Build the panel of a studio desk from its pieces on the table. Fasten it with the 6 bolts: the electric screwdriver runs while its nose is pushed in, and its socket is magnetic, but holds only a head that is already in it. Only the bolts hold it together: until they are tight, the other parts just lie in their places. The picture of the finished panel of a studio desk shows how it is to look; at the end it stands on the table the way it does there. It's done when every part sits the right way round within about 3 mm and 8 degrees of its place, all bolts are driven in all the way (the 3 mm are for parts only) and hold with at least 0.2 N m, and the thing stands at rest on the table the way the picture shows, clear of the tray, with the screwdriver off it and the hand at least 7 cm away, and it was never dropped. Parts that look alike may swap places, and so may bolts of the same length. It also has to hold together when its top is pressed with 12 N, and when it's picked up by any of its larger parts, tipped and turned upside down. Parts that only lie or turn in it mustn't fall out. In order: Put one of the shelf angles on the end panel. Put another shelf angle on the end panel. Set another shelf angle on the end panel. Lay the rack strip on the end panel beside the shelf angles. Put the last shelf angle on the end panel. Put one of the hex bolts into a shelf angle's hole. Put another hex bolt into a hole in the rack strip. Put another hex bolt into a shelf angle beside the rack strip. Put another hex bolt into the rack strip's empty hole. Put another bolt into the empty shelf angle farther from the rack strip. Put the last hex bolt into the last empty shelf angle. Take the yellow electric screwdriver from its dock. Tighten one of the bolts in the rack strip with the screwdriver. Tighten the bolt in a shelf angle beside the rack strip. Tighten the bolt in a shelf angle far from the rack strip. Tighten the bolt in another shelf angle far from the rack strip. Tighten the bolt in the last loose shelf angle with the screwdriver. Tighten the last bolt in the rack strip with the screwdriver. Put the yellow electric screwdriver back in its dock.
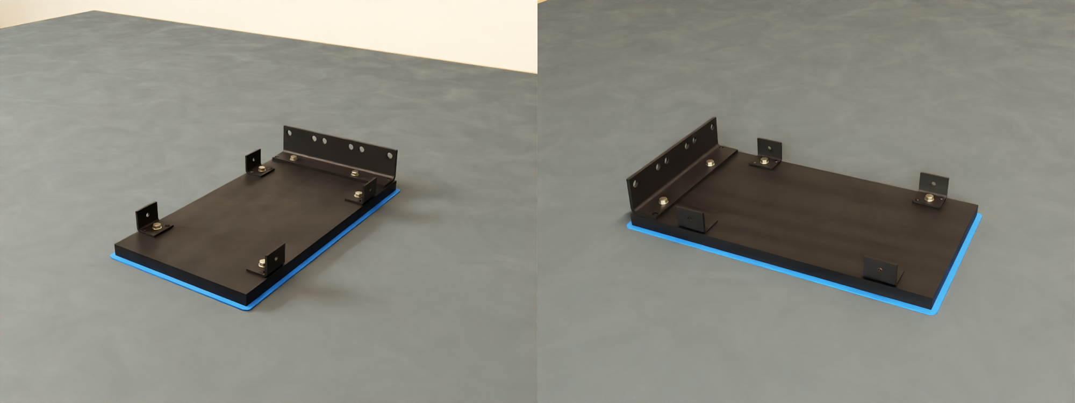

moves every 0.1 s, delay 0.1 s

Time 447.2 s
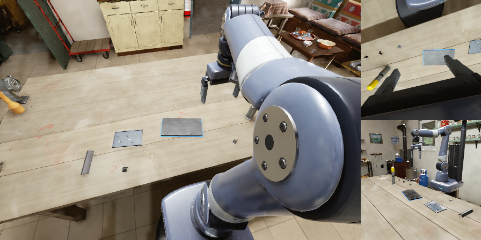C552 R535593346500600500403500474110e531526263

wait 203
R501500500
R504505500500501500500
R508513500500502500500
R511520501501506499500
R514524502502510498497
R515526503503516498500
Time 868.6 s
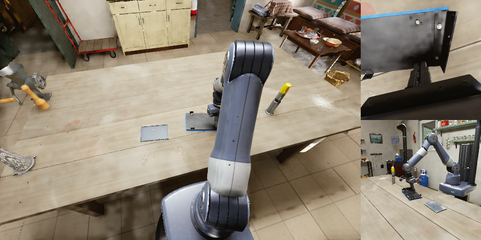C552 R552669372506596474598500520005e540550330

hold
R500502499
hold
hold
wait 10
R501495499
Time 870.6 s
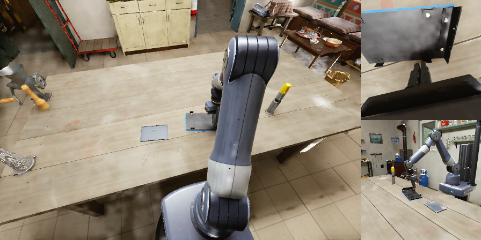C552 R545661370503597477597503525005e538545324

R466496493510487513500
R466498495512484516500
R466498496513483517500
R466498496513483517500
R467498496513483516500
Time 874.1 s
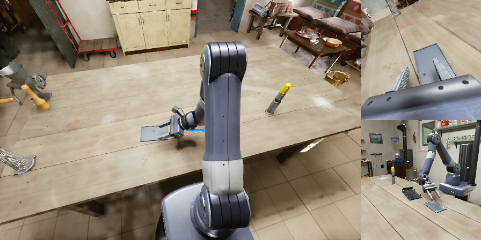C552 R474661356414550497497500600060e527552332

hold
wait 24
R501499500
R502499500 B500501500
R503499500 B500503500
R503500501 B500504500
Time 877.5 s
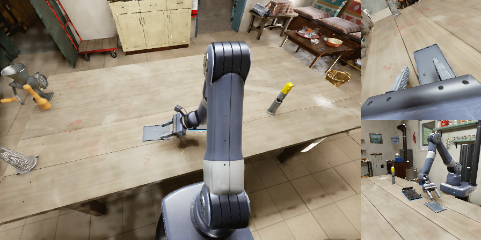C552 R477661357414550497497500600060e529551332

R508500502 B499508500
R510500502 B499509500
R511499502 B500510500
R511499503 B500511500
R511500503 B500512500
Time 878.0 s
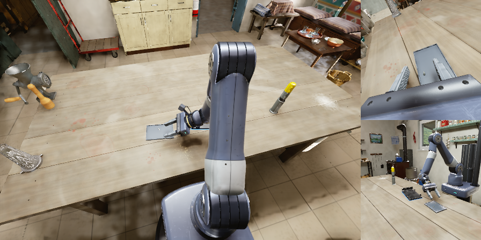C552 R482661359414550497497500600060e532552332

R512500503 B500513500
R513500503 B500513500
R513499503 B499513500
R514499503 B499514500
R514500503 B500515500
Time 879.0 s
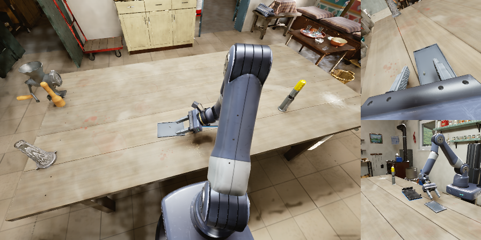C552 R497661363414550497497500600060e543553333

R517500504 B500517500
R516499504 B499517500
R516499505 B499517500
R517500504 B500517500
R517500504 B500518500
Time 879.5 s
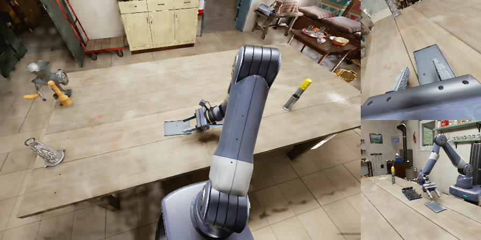C552 R506661366414550497497500600060e548555333

R516500504 B499517500
R516500504 B499517500
R516499505 B500517500
R515499504 B500517500
R516500504 B499516500
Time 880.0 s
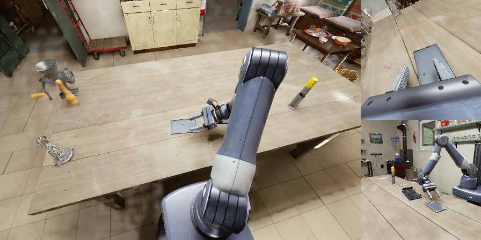C552 R515661369414550497497500600060e553556333

R516500503 B499516500
R515499504 B500516500
R514499504 B500515500
R514500504 B500515500
R515500503 B499515500
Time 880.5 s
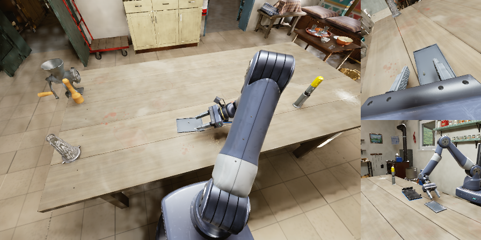C552 R523661371414550497497500600060e558558333

R513500503 B499514500
R513499503 B500513500
R512499504 B500513500
R512500503 B500512500
R510500502 B500511500
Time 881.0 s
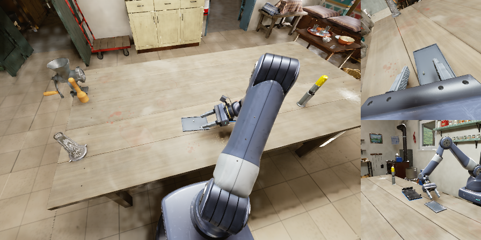C552 R530661373414550497497500600060e562560333

R510500503 B500511500
R510500502 B499511500
R509499502 B499509500
R508499501 B500508500
R507500501 B500507500
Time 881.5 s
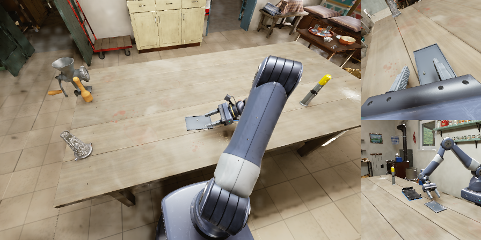C552 R536661375414550497497500600060e565562333

R506500502 B500507500
R505499501 B500506501
R504499501 B500505500
R504499500 B500504500
R503500500 B500503500
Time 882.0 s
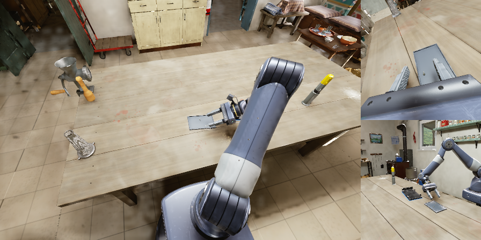C552 R539661376414550497497500600060e566563333

R501500500 B500502500
hold
R501499500
hold
hold
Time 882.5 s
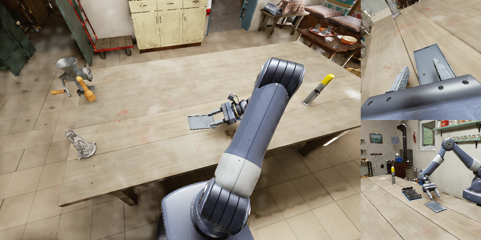C552 R539661376414550497497500600060e566563333

hold
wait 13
R497500501499501498503
R493501505498502495500
R492502506496503491495
R493503506493504487500
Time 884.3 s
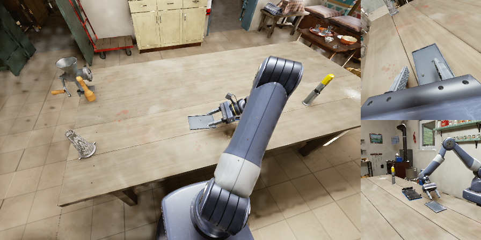C552 R537662378416555498499503600063e565562333

R495503505492506483491
R496503504490508480500
R498503503489508478496
R499504503489508477500
R499503503489508477497
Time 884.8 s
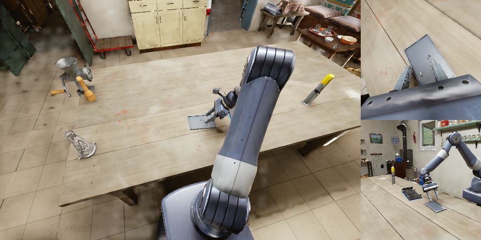C552 R535664380440580494516518597049e554554330

R498502503489508477500
R498502503488508477496
R499501502488509477500
R499501502488509477496
R499500501489508477500
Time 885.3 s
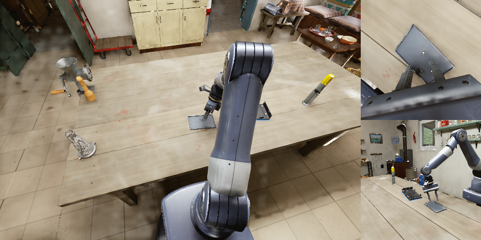C552 R535665382478596481540527588038e541551331

R499500501488508476496
R499499501488509476500
R498499502488509475496
R498498501487509474500
R498498501487509475496
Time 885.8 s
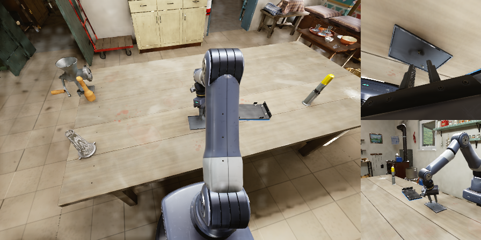C552 R534665383517590460565520573030e529559338

R497498501488509477500
R496498501489508479500
R496497501491506482500
R495499502493504486497
R494502504494503490500
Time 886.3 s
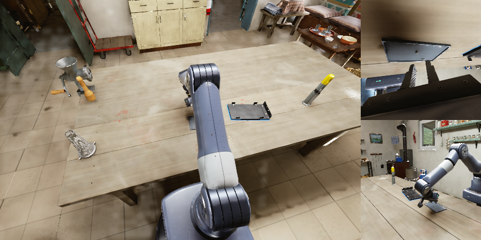C552 R532664384542568440580504560023e519576348

R495507503496503493500
R498513501
R500513499
hold
hold
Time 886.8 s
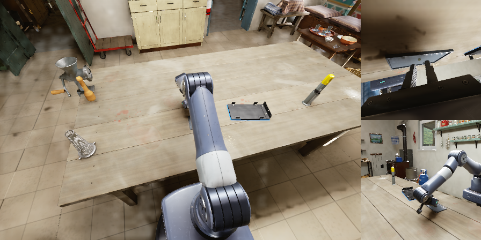C552 R530669385545562435582500557023e516586353

R501500500
hold
hold
hold
R500499499
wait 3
R501500499500500500492
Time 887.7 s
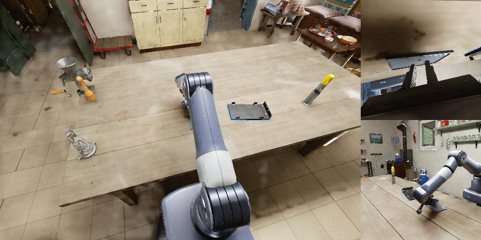C552 R530669385545562436582500558023e516587353

R502502499
R502504499
R501504499
R500503499
R500502499
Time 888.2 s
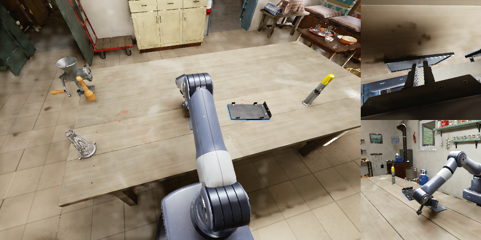C552 R531670385545562436582500558015e516588353

R500502499
hold
hold
hold
R501501499
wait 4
R500501499500500500486
hold
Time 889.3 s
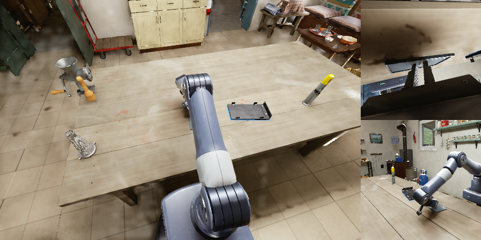C552 R530671385545562436582500558015e516588353

hold
hold
hold
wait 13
R501499499
R502492499
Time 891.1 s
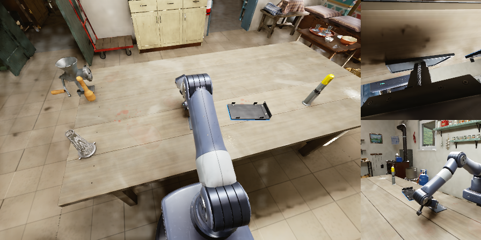C552 R530671385546561435582500558005e516588353

R504484499500499501500
R507478500499495504500
R510478501498492506500
R512481501497490508500
R513485501497487510500
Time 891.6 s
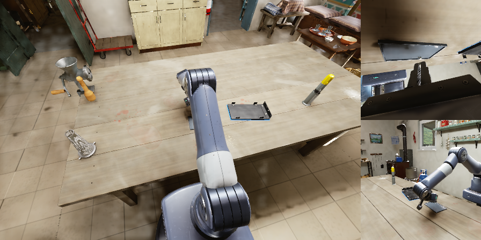C552 R534662386547563438576507564005e518581351

R516489501496483512500
R519491501495481515500
R519494503495479517500
R518496503495478517500
R519497503495477518500
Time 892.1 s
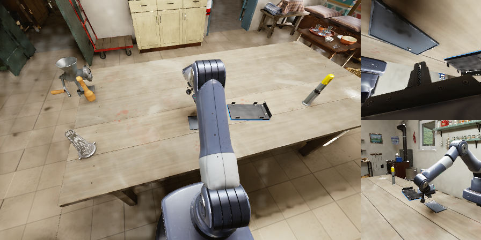C552 R543657387548571449545530584005e522571346

R519498502495477518500
R518499501495477518500
R517499501495477518500
R517499501494477517500
R517499502494477517500
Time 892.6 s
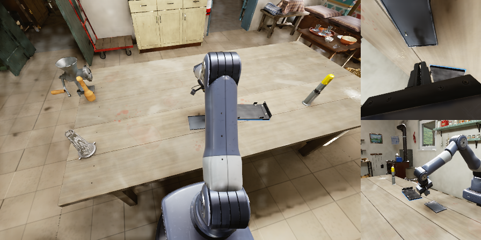C552 R552657388542581460498545589005e529562341

R516499502495478518500
R516500501495478517500
R516500501495478517500
R516500501495478517500
R516501500495478517500
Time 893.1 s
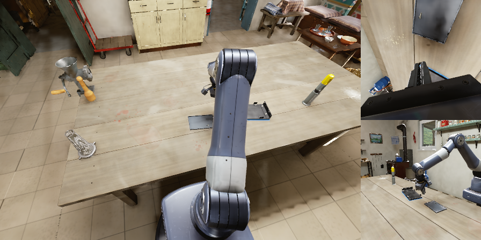C552 R562657390528590467443544569005e537559338

R516501500495478517500
R517501499494478517500
R517501499494478516500
R516500499495479516500
R515500500496481515500
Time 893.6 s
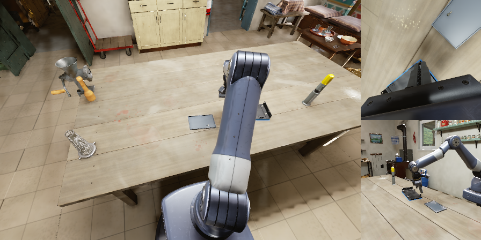C552 R570658390512593465409525534005e546561338

R515500499496483513500
R516501499496485511500
R516504500497488509500
R516508501498490508500
R515513500498492506500
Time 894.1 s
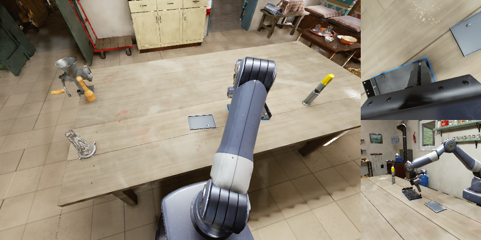C552 R579659391502592461400505505005e554567341

R513517500499495503500
R507518500
R501515499
R499508499
R500501499500500500500
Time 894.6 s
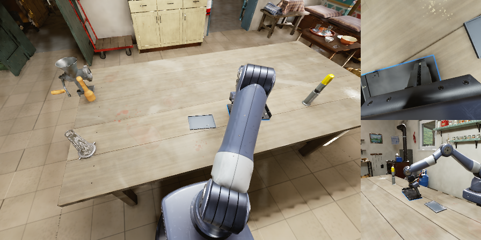C552 R583668391500591460400500499005e558574344

hold
R500499499
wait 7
R500497499
R499489498
R498482498500501500500
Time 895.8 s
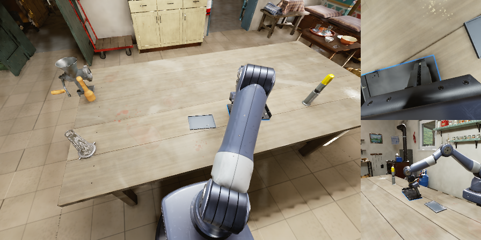C552 R583667391500591459400500499005e558574344

R491481498501504497500
R484483498502507495500
R481488499502509492500
R482493500503512490500
R482496500504515489500
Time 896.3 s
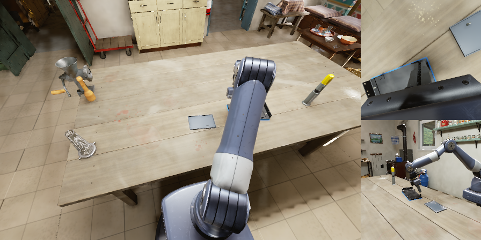C552 R577659390505592462401510511005e554567341

R483497499504518487500
R483498499505520485500
R484498499506521484500
R484497499506522483500
R483497499505522483500
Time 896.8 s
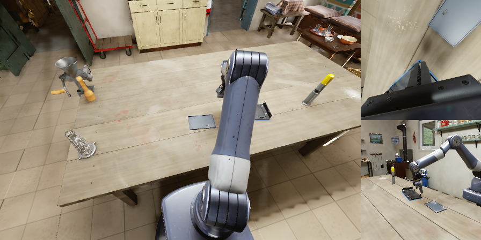C552 R567658390518593467418532547005e545560338

R483498499505522483500
R484499499506522483500
R484499498506522483500
R484498497505523483500
R484498497505523483500
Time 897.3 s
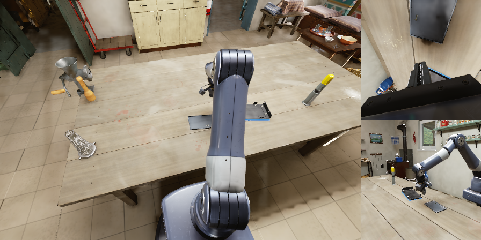C552 R558657390533588465459547578005e536559339

R485499497506522483500
R484499496506523482500
R483499495505523482500
R483500496505523482500
R482501496506524482500
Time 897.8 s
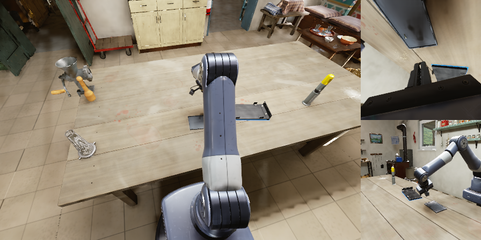C552 R549657388545578457512543590005e528564342

R483500496506523482500
R483501496506523482500
R483502497505523483500
R484502497505521484500
R485503496505518486500
